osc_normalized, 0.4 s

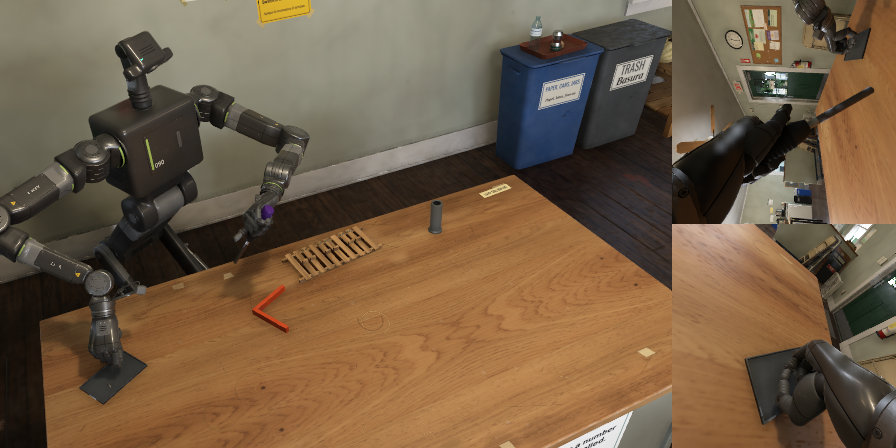R 361 -501 782, 0 1 -100, 71 -71 -1, 0, tips 17 40 107, 19 52 108, 7 45 63, -10 43 56, -22 42 51. L 578 -118 1028, 70 -44 -56, 28 89 -35, 0, tips 65 -96 79, 21 -29 73, 5 -27 63, -11 -25 57, -29 -45 74. Base. Camera 1502 -984 2001, -50 63 -59, 81 59 -5

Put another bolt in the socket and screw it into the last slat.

[0.003, 0.006, 0.105, 0.001, 0.017, 0.035, 1.00, 0.000, 0.000, 0.000, 0.007, -0.006, 0.000, 0.000, 0.000, 0.000, 0.000, 0.000, 0.000, 0.000, 0.000, 0.000, 0.000, 0.000, 0.000, 0.000, 0.000, 0.000, 1.00, 0.000, 0.000, 0.000, 0.000, 0.000, 0.000, 0.000, 0.000, 0.000, 0.000, 0.000, 0.000, 0.000, 0.000, 0.000, 0.000, 0.000, 0.000]
